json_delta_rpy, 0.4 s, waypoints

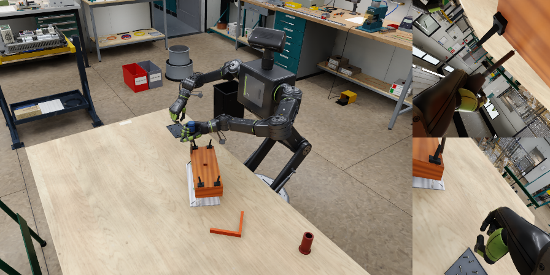R 457 -205 130, 0 -1 -100, 94 34 -1, 1, tips 18 35 106, 19 59 108, 7 43 74, -10 40 66, -21 39 60. L 596 93 233, 96 26 -10, -25 95 17, 0, tips 16 -43 124, 17 -53 123, 6 -42 79, -10 -38 76, -23 -37 74. Base. Camera 1193 1204 1103, -45 -69 -56, -84 54 2

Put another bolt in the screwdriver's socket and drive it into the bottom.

{"right": {"position": {"x": -0.4, "y": -0.1, "z": 0.2}, "thumb": {"thumb_x": 0.0, "thumb_y": 0.1, "thumb_z": 0.0}, "middle": {"middle_x": 0.0, "middle_y": 0.0, "middle_z": 0.1}, "ring": {"ring_x": -0.1, "ring_y": 0.5, "ring_z": -0.8}, "little": {"little_x": 0.2, "little_y": -0.1, "little_z": 0.0}}, "left": {"position": {"x": -0.4, "y": 0.0, "z": -4.4}, "rotation": {"roll": -0.1, "pitch": 0.4, "yaw": 0.0}, "thumb": {"thumb_x": 1.1, "thumb_y": -12.8, "thumb_z": -4.9}, "index": {"index_x": 2.0, "index_y": 12.0, "index_z": -5.4}, "middle": {"middle_x": 0.1, "middle_y": -1.1, "middle_z": -5.3}, "ring": {"ring_x": 0.0, "ring_y": -2.3, "ring_z": -10.3}, "little": {"little_x": 1.8, "little_y": -2.2, "little_z": -14.0}}, "base": {"forward": 0.0, "left": 0.1, "turn_left": 0.0}}
